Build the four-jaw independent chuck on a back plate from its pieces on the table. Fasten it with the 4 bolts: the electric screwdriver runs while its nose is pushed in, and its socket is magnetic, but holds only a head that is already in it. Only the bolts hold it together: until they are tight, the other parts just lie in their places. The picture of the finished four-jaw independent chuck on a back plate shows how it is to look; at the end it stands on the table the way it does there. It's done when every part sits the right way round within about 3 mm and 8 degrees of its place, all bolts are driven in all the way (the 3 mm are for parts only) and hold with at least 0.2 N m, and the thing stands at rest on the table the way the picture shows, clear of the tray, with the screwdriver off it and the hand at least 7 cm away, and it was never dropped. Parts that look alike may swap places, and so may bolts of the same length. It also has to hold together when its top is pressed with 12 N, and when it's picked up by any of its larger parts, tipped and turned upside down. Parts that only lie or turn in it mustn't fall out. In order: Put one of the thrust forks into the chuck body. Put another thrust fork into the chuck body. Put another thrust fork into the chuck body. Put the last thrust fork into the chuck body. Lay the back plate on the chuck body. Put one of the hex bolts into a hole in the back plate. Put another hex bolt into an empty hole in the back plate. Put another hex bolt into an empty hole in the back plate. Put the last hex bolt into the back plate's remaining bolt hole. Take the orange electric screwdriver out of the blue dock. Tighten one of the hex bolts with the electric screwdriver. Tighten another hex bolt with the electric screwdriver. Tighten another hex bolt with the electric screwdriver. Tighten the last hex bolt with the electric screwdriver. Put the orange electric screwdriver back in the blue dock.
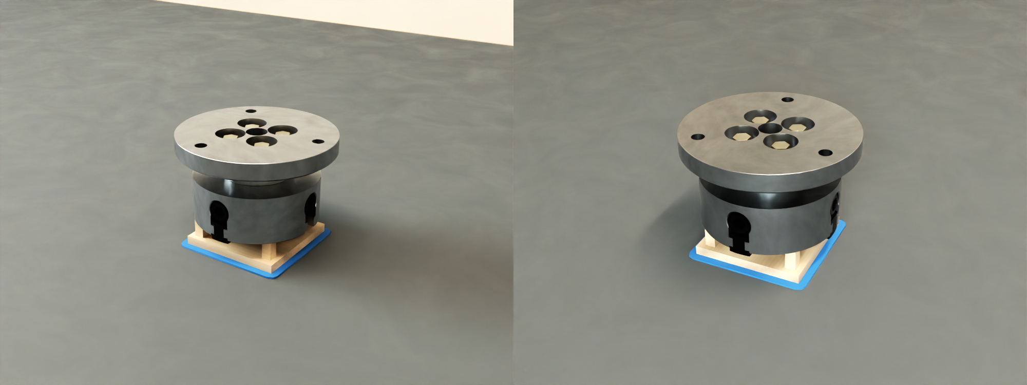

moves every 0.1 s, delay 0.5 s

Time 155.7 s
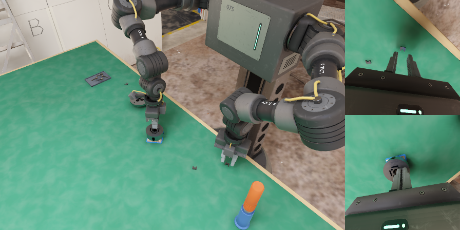C545 R482696436499600500509500600003e458598484 L550700396501600500589499454025e578599353

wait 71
R500500500500500500514
R500500500500500500511 L500503500
R500499500 L500506499500501500500
R500496500 L499511499500502500500
R500491500499498499500 L499514499
R499483499495492496500 L499513500
R497475499489484493500 L499511501500501501500
R495468500483476490500 L499506501
R494465501478470489503 L500504502500500500500
R494464500474468490500e471493565
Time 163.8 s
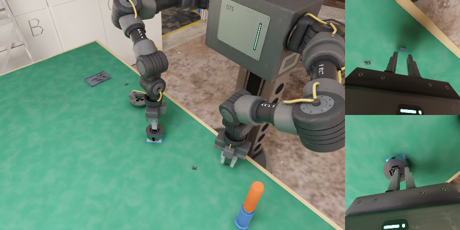C545 R482695436499600500509500600014e458598485 L550702396501600500588499453025e578601353

R494464500471468492500 L500501500500500500482
R496470500473472494500
R498478499477478496500
R500490498486488498500
R502499498494495499504
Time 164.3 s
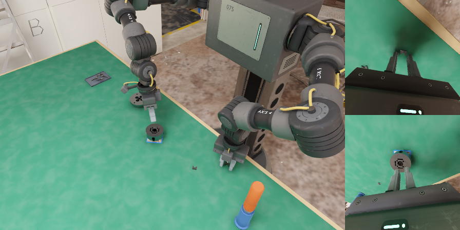C545 R480683436514597482481521596016e449592501 L550707396500600500588500452025e578605353

L500500500
hold
hold
R500501500500501500497
hold
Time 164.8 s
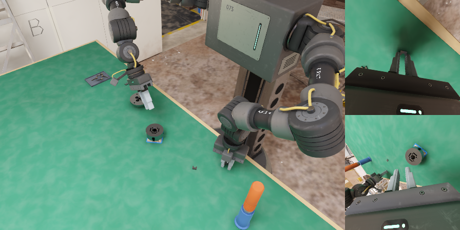C545 R478670436535582455449557565017e441594525 L550707396500600500588500452014e578605353

R500500500
hold
hold
hold
hold
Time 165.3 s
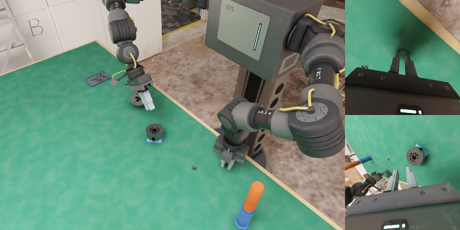C545 R479671435536582455449558564018e441595525 L550707396500600500588500452014e578605353

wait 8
L500498500
L500495500
L496489502502497501500
L487481507506492504500
L475476514510485506500
L461476520515478509500
L452480525519475509500e508501497
L448482526521475509500
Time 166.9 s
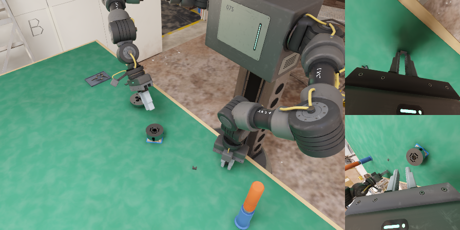C545 R479671435535582454449558564018e441595525 L550707396500600500588500452014e578605353

L446483527522476508500
L445483528523476506500
L445484529524477505500
L446484529525478504500e491521504
L447484528525478503500
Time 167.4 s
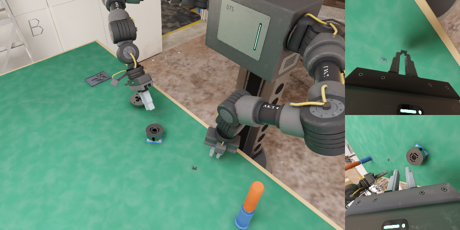C545 R479671435535582454449558564018e441595525 L536697403487598517596516479014e582602351

L447483528526479501500
L449482527527481500500
L455485523525485499500
L464488518520488500500
L474491513514492500500
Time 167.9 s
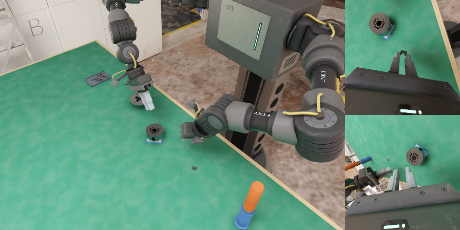C545 R479671435535582454449558564018e441595525 L509689417467584543593523527014e580610352

L485495507508495500500
L494498503504498500500
hold
L500500500
hold
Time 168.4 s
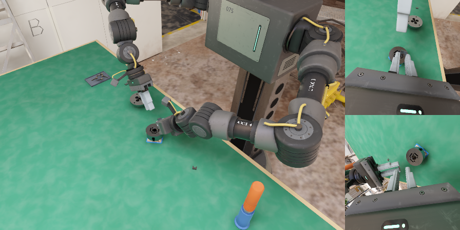C545 R479671435535582454449558564018e441596525 L486681429452562562581505558014e573622357

hold
hold
hold
hold
hold
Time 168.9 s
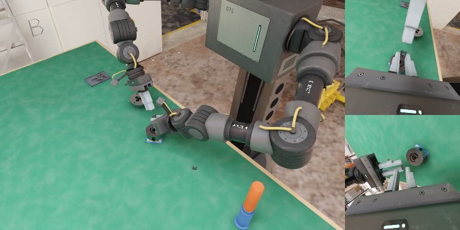C545 R479671435535582454449558564018e441596525 L482680431449557564578500562014e572625358

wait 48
R501501500500500500503
R502503498
R503506496500500500497
R504509494
R505511494500500500492
R505511495
R504509496
R504506497
R503503498
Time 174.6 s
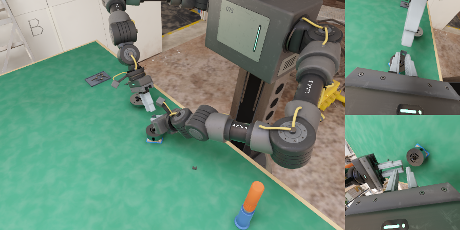C545 R479672434535582454449558564020e441597524 L482680431449557564578500562014e572625358

R501501499
hold
R500500500500500499487
hold
hold
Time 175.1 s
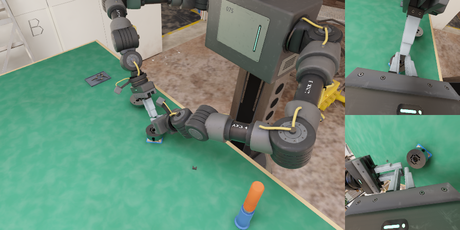C545 R482677432535582455449558564013e441600521 L482680431449557564578500562014e572625358

hold
hold
hold
hold
hold
hold
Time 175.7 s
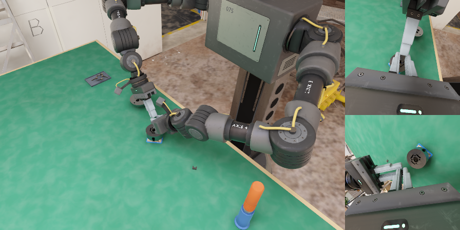C545 R482677432536581455449558564004e441601521 L482680431449557564578500562014e572625358

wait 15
L500500500500500500515
L500500500500500500511
hold
hold
L501499500
L503497497
L506494493500499499500
L510490488500498497500
R500501500501502501500 L515491484502493490500
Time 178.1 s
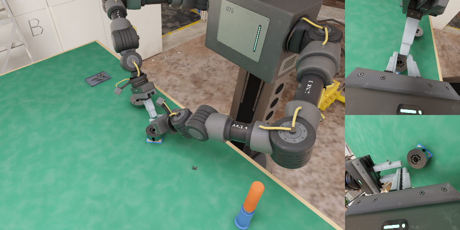C545 R482677432536581454449558564003e441600521 L482680431449557564578500562025e572625358

R500503499504505501500 L521499479504482477500
R500508496510512502500 L525507478505473465500
R500514494518522503500 L527511477505467461500
R500518492524531505500 L526512478504464462500
R499521492525536507500e526488440 L527514477502461463500
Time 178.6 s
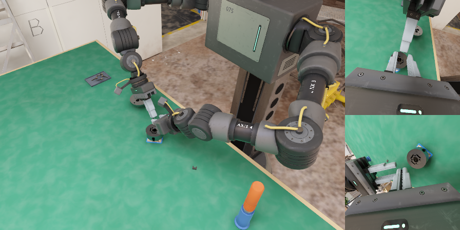C545 R482677432536581454450558564003e441601521 L485677427450559563577497564025e574623356

R498520494522536509500 L527516476501459465500
R497518497518531510500 L528518476499457468500e489486504
R498514499512523508500 L529520477496456471500
R499511501506512504500 L529520478494455473500
R500507501 L529520478492453475500
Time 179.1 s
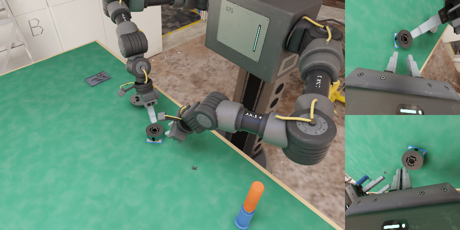C545 R482683429519593468474536589003e445598508 L498681417462580546524460589025e577615354

L528519477490452478500e480488510
R500501500500500500500 L525519479489456481500e477480512
L519519484490465487500e478484513
L512518491492476491500
L505512496496487496500
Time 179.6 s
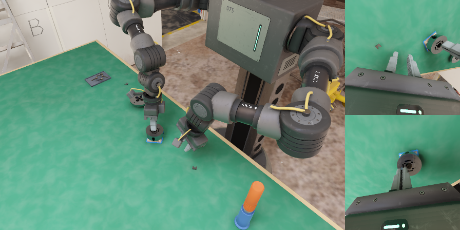C545 R481690428499599486509514599003e456597488 L512690405482596521439473575025e572610356

L502509499
L500503500
hold
hold
hold
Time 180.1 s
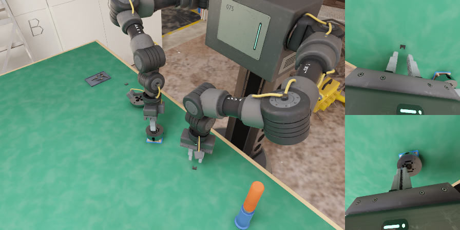C545 R481691428499599486509514599003e456597487 L521699397500600500404500528025e563604360

hold
hold
hold
hold
hold
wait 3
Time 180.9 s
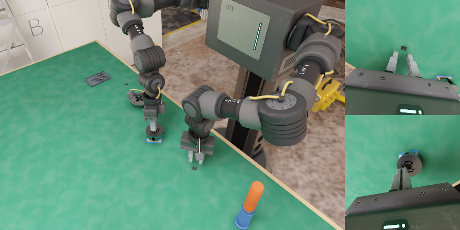C545 R481691428499599486509514599003e456597487 L521700397500600500403500526025e562606361

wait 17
R500502500
R500505499
R500507499
R500507499
R500506500
R500504500
R500503500
R500502500
R501502501
R501501502
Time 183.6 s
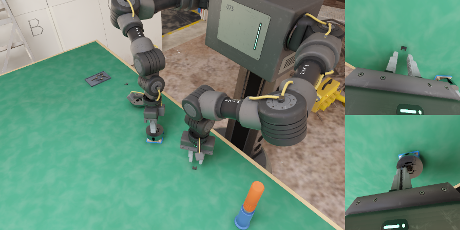C545 R481694428499599486509514599003e457599487 L521700397500600500403500526025e562606361

R501501503
hold
R501501502502500500500
hold
R500500502503500500500
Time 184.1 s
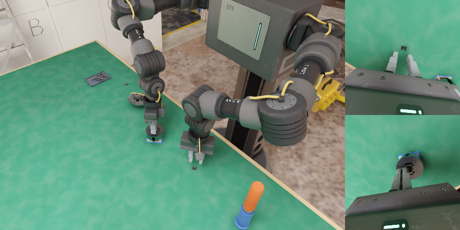C545 R481695428499599486509514599003e457600486 L521700397500600500403500526025e562606361

R499499502503500500500
R498499502503500500500
R498500502504500500500
R499500501505500500500
R500501501505500500500
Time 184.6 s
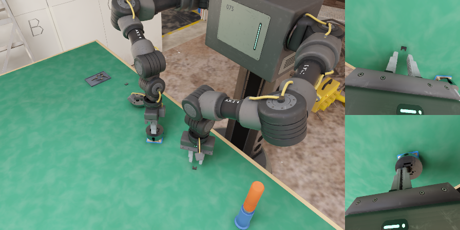C545 R481695428499599488509512599003e457600486 L521700397500600500403500526025e562606361

R500502500505500500500
R500502500505500500500
R500501500504500500500
R500501499502500500500
hold
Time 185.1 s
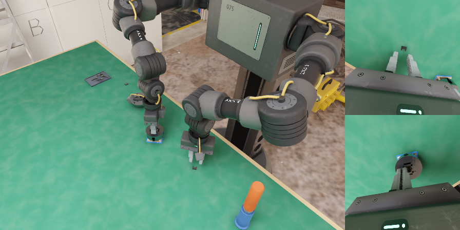C545 R481695428500600494509506599003e459600483 L521700397500600500403500526025e562606361

R500500500
R500500500500500500500
hold
hold
hold
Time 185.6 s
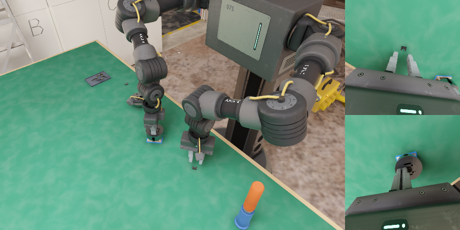C545 R481696428500600500509500600003e462600480 L521700397500600500403500526025e562606361

hold
hold
hold
hold
hold
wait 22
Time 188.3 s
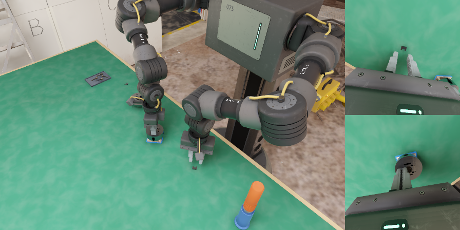C545 R481696428500600500509500600003e462600479 L521700397500600500403500526025e562606361

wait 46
R500499500500500500514
R500499500500500500511 L500502500
L500505500500499500500
R500498500 L500509500
R500495500 L500512499499498500500
R500487501497496498500 L501514499
R499478504493489495500 L501512500500499500500
R497470507486480491500 L500508501
R496466511480472489503 L499505502
